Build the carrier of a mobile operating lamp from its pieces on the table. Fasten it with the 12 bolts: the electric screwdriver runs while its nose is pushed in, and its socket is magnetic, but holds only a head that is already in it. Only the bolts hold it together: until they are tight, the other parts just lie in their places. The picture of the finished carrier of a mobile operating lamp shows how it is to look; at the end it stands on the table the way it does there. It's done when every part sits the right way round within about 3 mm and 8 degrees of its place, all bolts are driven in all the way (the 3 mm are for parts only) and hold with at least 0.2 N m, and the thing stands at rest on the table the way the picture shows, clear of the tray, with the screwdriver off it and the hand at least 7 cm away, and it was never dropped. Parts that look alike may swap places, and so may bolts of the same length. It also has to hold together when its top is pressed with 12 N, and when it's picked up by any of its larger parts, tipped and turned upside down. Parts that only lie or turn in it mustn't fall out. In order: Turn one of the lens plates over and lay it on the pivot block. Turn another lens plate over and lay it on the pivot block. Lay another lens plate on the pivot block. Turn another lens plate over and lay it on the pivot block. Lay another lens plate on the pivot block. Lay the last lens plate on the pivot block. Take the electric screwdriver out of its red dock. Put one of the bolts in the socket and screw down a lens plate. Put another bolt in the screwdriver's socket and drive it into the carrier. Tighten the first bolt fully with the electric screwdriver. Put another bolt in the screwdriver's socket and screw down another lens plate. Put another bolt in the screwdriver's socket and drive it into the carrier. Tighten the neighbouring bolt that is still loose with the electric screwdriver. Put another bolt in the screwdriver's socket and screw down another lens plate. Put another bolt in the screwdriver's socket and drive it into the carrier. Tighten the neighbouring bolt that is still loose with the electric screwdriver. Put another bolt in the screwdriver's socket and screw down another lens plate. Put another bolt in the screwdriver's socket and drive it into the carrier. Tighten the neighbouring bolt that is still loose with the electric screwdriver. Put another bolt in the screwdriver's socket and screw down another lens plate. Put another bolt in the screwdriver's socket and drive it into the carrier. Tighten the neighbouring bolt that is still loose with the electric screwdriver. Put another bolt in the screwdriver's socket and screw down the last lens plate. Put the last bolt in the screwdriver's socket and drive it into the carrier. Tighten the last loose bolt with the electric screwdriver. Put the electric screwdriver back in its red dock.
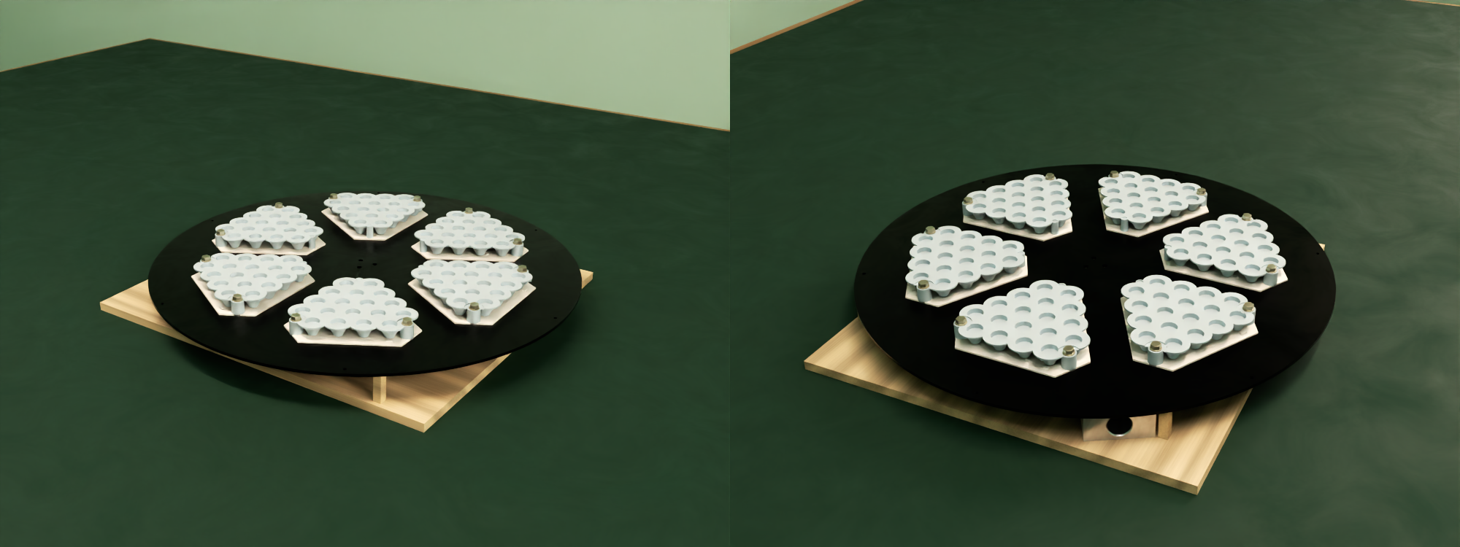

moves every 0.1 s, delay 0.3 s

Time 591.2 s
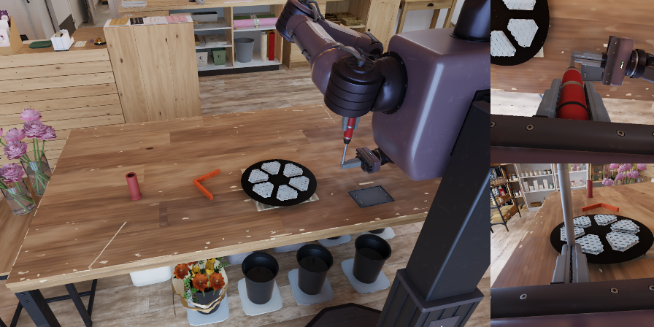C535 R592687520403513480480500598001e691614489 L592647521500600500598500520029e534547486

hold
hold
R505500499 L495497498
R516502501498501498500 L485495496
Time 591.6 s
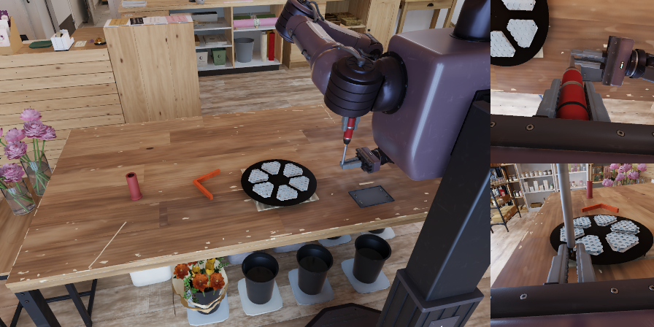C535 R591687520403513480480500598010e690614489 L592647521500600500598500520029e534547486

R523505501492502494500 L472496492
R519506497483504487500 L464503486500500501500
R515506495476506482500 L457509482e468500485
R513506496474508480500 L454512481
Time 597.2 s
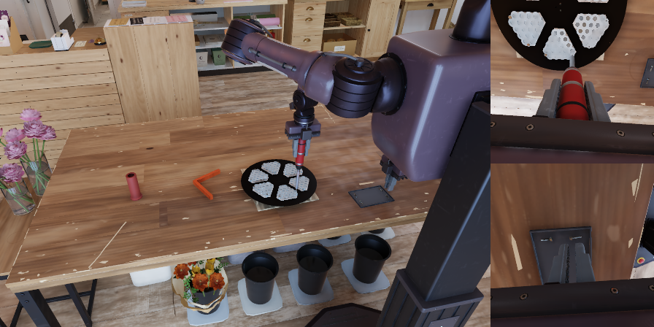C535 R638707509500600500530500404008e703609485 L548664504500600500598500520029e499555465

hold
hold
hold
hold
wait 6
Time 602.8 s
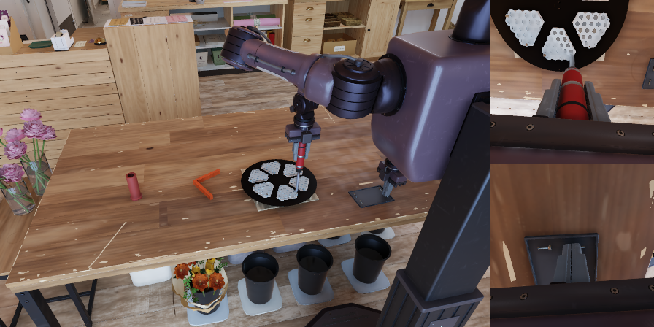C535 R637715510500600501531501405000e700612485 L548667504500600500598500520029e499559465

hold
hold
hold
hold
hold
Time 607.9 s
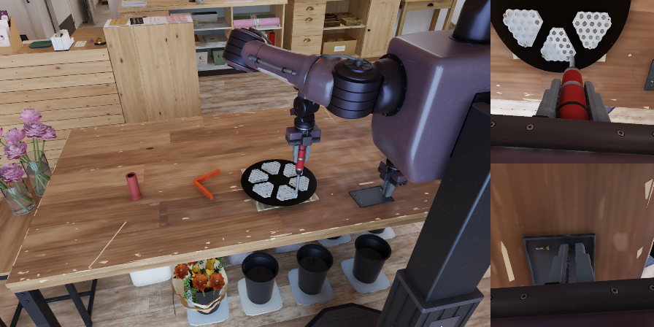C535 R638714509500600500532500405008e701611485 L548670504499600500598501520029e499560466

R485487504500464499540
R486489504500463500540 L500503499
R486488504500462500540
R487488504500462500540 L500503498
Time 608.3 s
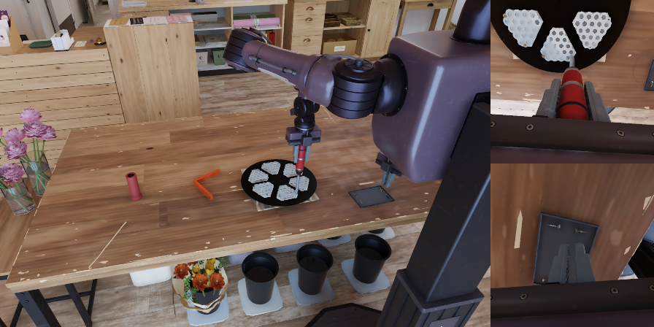C535 R634703511500600500562500422008e700607489 L548670504499600500598501520029e500560466

R487490504500463500540e486489513
R487491505500466500540
R488492505500470500531 L500503499
R492493503500477500500
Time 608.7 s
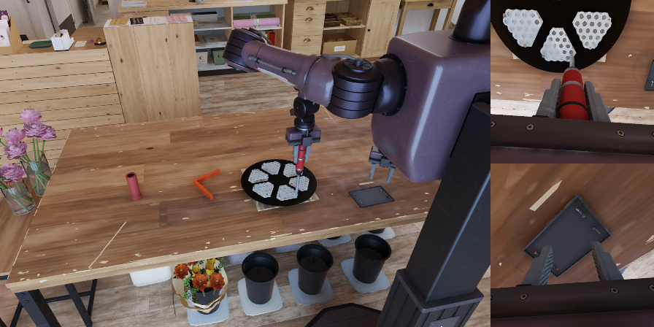C535 R627698513500600500595500469058e695604495 L548670504499600500598501520029e500560466

R495495501500485500500 L501503498
R498498500500493500500
R500499500
L500503499
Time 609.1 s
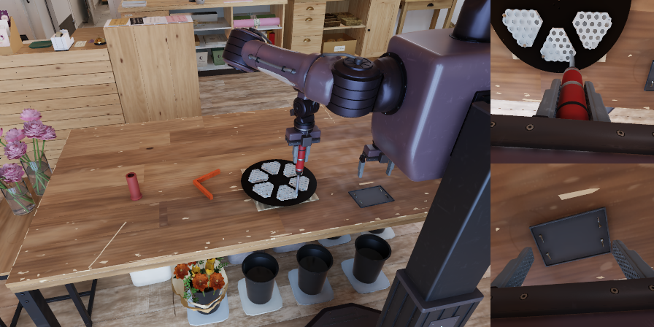C535 R622695515500600500599500515104e690600499 L548670504499600500598501520029e500560466

hold
hold
L500503499
hold
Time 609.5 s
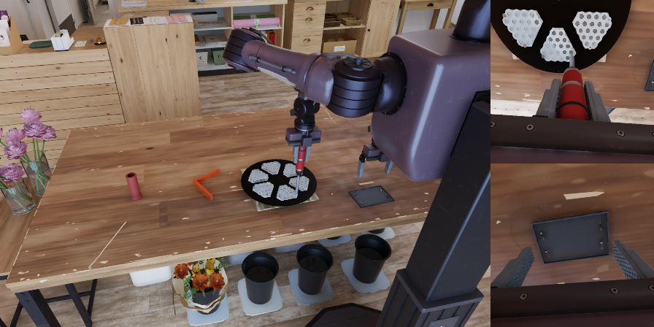C535 R622694515500600500598500521104e690600500 L548670504499600500598501520029e500560466

L500503498
hold
L500504498
hold
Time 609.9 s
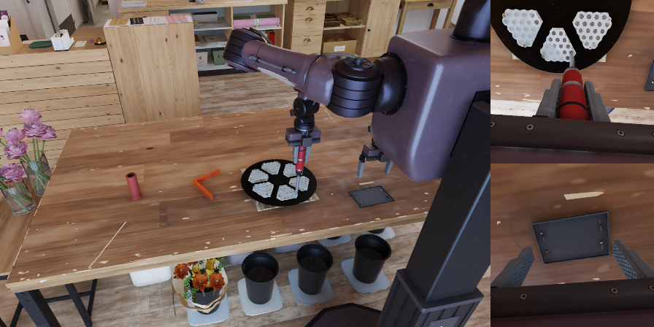C535 R622694515500600500598500521104e690600500 L548671504499600500598501520029e500560466

L500503499
hold
L500503499
hold
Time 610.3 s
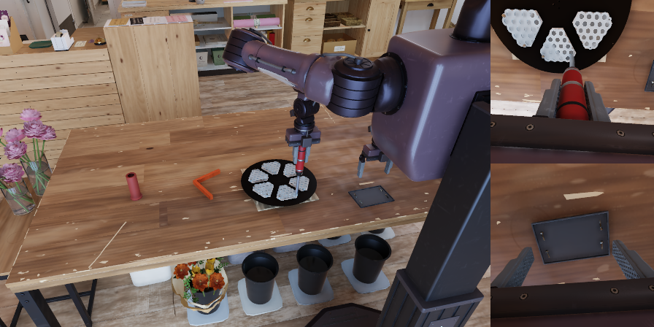C535 R622694515500600500598500521104e690600500 L548671504499600500598501520029e500560466

hold
L501503499
hold
hold
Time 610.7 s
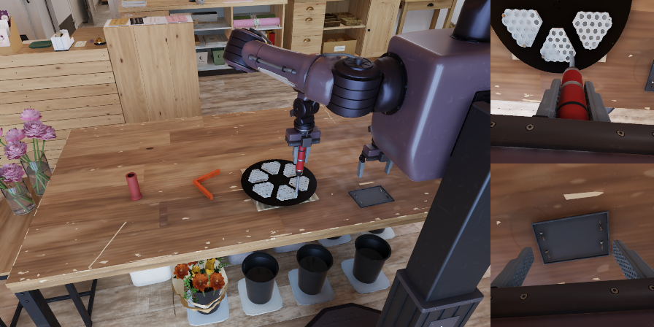C535 R622694515500600500598500521104e690600500 L548671504499600500598501520029e500560466

L500503498
hold
hold
L500503498
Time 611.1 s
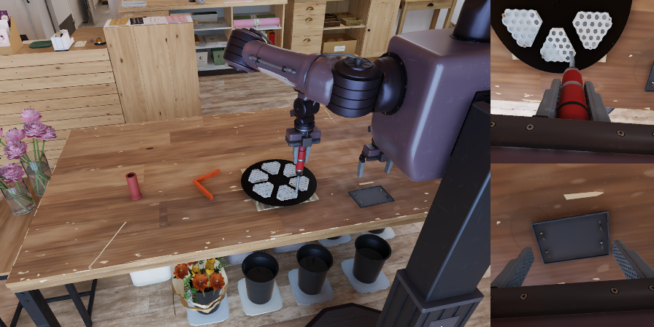C535 R622694515500600500598500521104e690600500 L548671504499600500598501520029e500560466

hold
L500504498
hold
hold
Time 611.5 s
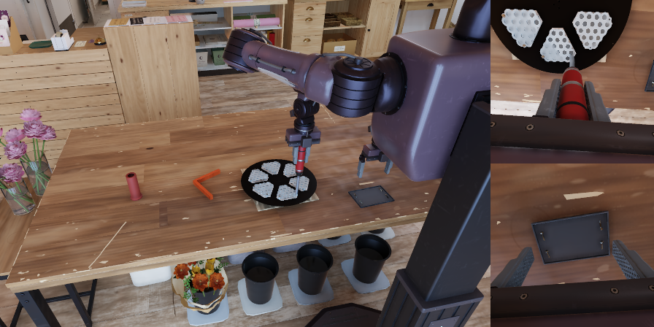C535 R622694515500600500598500521104e690600500 L548671504499600500598501520029e500561466

L500503499
hold
hold
hold
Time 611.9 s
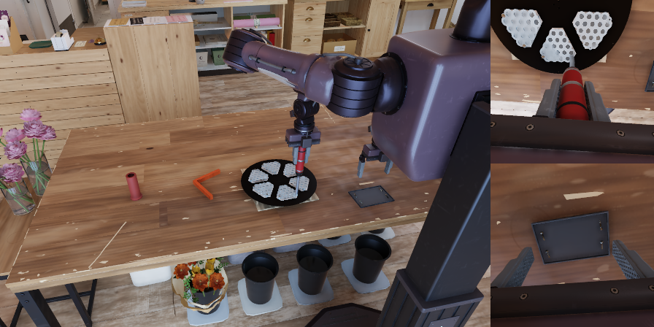C535 R622694515500600500598500521104e690600500 L548671504499600500598501520029e500561466

hold
hold
hold
hold
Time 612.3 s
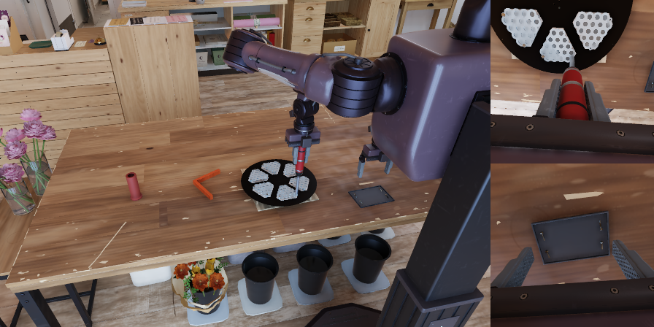C535 R622694515500600500598500521104e690600500 L548671504500600500598501521029e500561466

hold
hold
hold
hold
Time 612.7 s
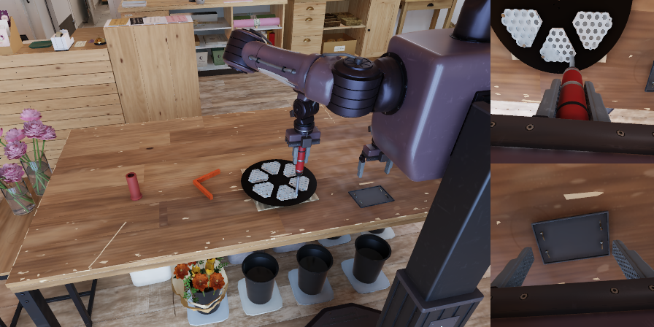C535 R622694515500600500598500521104e690600500 L548671504499600500598501520029e500561466

hold
hold
hold
L501500498500497500500
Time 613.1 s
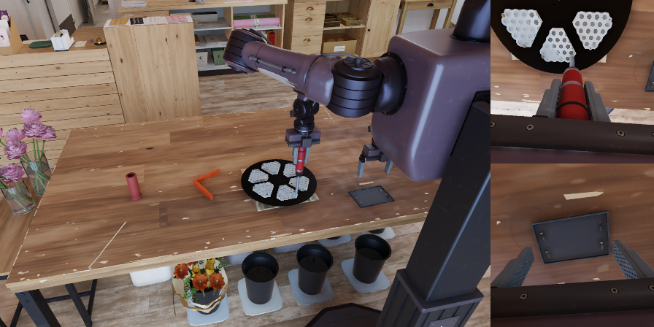C535 R622694515500600500598500521104e690600500 L548671504499600500598501520029e500561466

L501497498500495500500
L501497499
L500498499500499499500
L500496499
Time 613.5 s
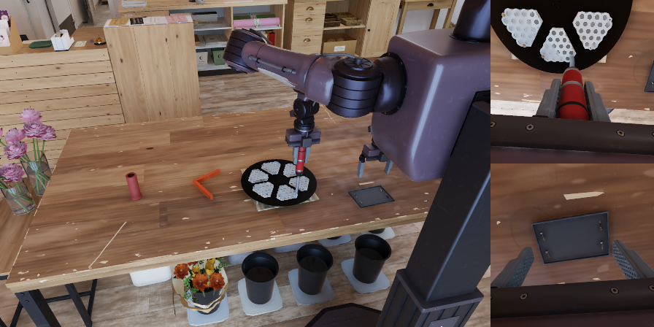C535 R622694515500600500598500521104e690600500 L548671504499600500598501522029e500561466

L501494499
L501493499
L500494499
hold
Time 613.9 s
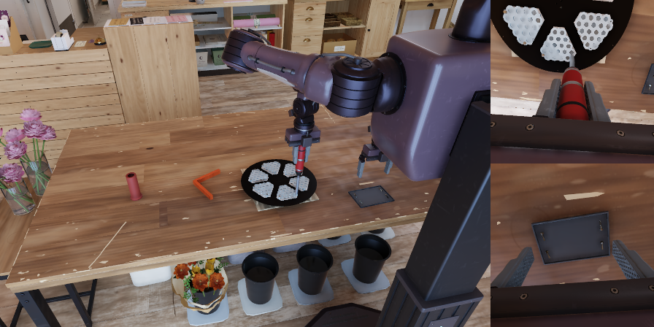C535 R622694516500600500598500521104e690600500 L548670504500600500597500525029e499561465

hold
hold
hold
hold
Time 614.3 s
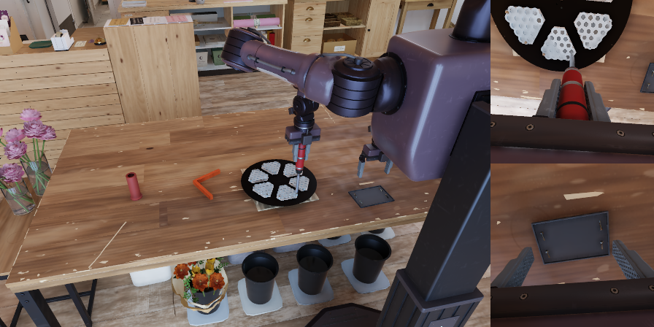C535 R622694516500600500598500521104e690600500 L548669504500600500597500525029e499560465

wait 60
R501499499500501500460 L501498499
R503501498500507500460 L499492499
R506504498500516500460 L497484498
R510507496500525500460 L487486494500501500500
R514509494500533500460 L474494490500502500500
R515510493500537500460 L468498489500503500500
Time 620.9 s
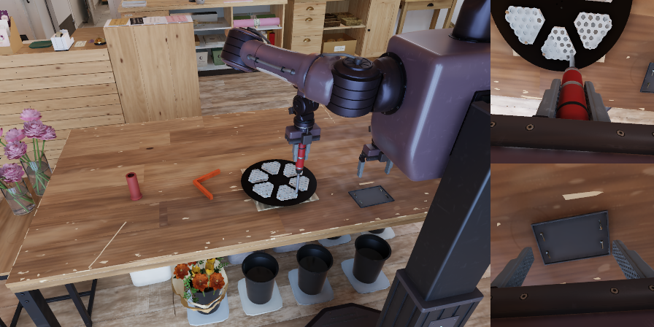C535 R622694515500600500599500516101e690600499 L548668504500600500597500525029e498559465

R514510493500539500460 L469499491
R514510494501539500466 L477502494500502500500e490508484
R515510494501539500500 L488506497
R515510494500538500500 L495505498
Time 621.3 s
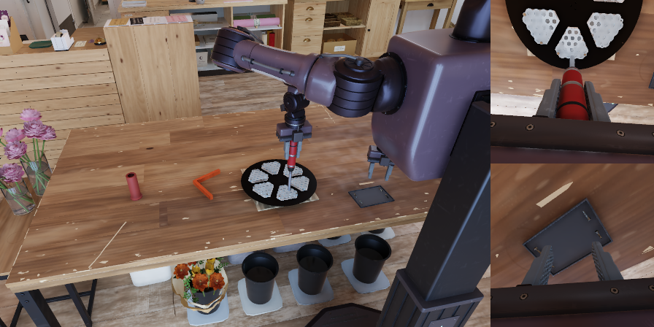C535 R628699514500600500595500469043e695604495 L538664501500600500598500522029e492557456

R515510495500535500500
R512510496500526500500
R508510497500515500500
R504507498500507500500
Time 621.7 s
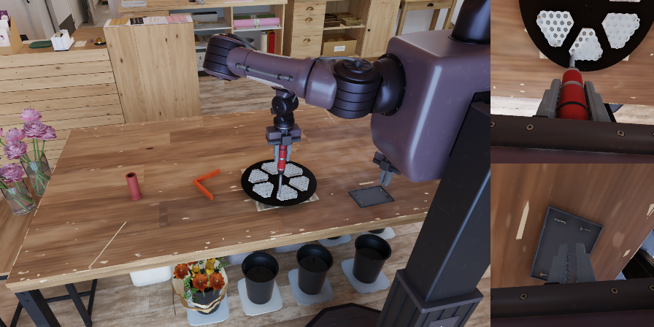C535 R634703511500600500560500420009e700608489 L531666499500600500598500520029e489560451

hold
hold
hold
hold
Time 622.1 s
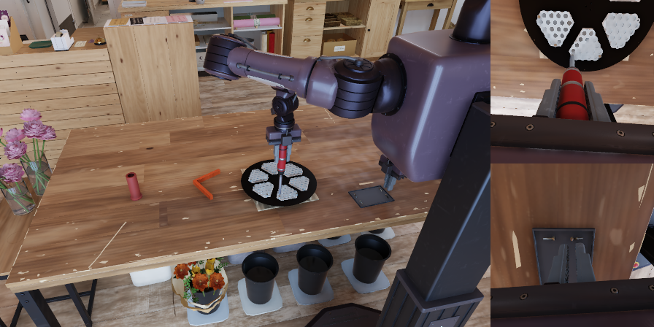C535 R638707510500600500536500407009e702609486 L531666499500600500598500520029e489560451

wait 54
R500503499500503500500 L501500499
R500510499500508500500 L501502498
R500514499500509500500 L501503498
R500512499501505501500 L501503499
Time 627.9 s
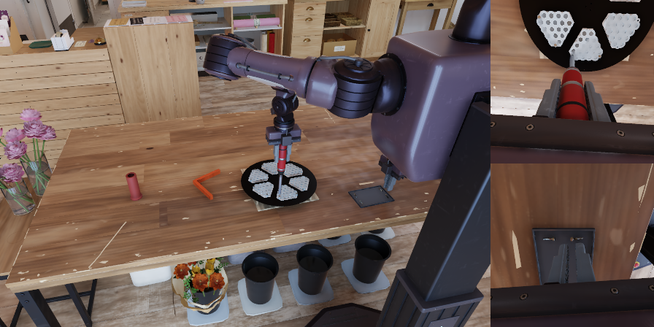C535 R638707510500600500536500407009e702609486 L531666499500600500598500520029e489560451

R500509499501502501500 L501502499
R500506498 L501502498
R500503499e495499504
R500502499 L500500499
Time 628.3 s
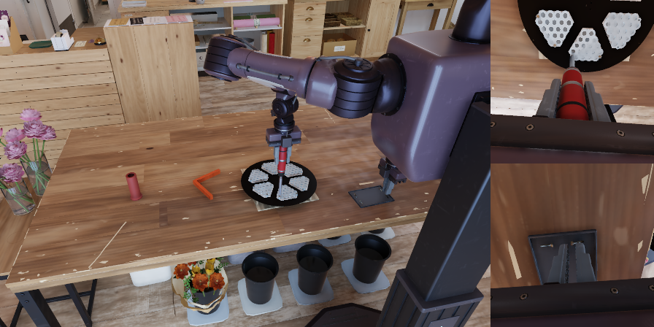C535 R637713510500600500527500404009e701612485 L531668499500600500598500520029e489561451

R500502500500500500500 L500501499
R501502499 L500503499
R501501499500500500491 L501504498
L500505498
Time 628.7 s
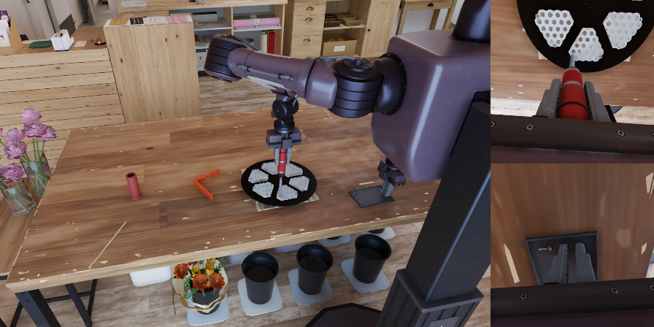C535 R637715510500600500526500403009e700612485 L531669499500600500598500520029e489561452

hold
L501504499
hold
L501502498
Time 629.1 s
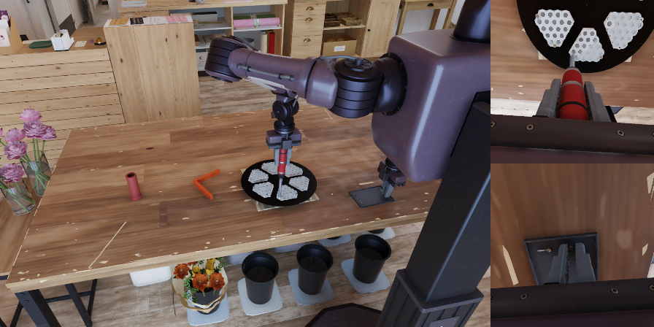C535 R637716510500600500526500403009e700612485 L531670499500600500598500520029e489561452

hold
L501502498
hold
hold
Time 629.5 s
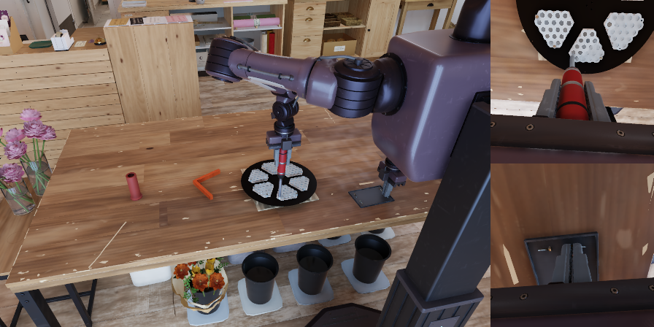C535 R637715510500600500526500403002e700612485 L531671499500600500598500520029e490562452

hold
L501503498
hold
L500502498
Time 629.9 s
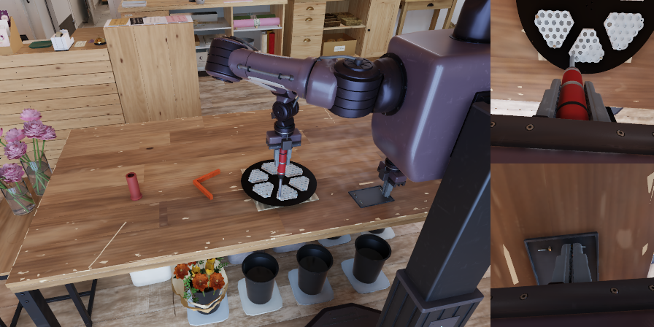C535 R637715510500600500526500403002e700612485 L531671499500600500598500520029e490562452

hold
hold
hold
L500503498
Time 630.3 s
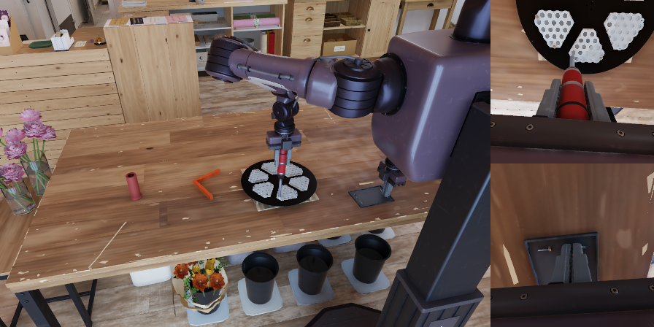C535 R637715510500600500526500403002e700612485 L531671499500600500598500520029e490562452

hold
hold
hold
hold
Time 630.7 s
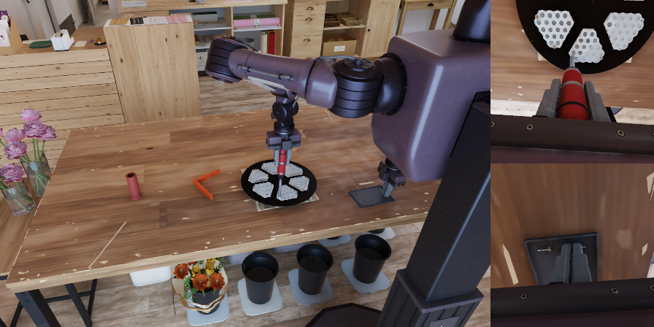C535 R637715510500600500526500403002e700612485 L531671499500600500598500520029e490562452

L500503498
hold
hold
hold
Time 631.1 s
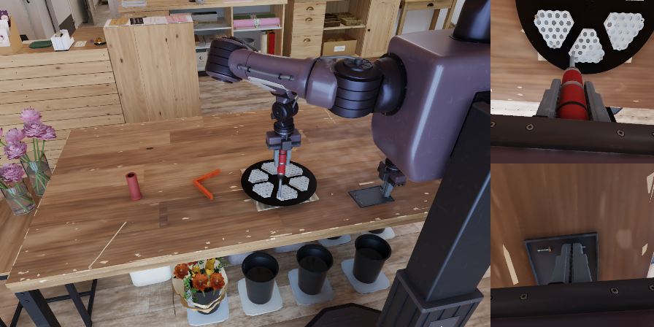C535 R637715510500600500526500403002e700612485 L531671499500600500598500520029e490562452

hold
L500503498
hold
hold
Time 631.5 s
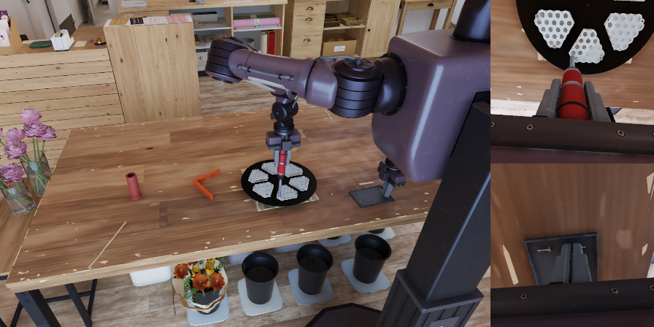C535 R637715510500600500526500403002e700612485 L531671499500600500598500521029e490562452

hold
hold
hold
hold
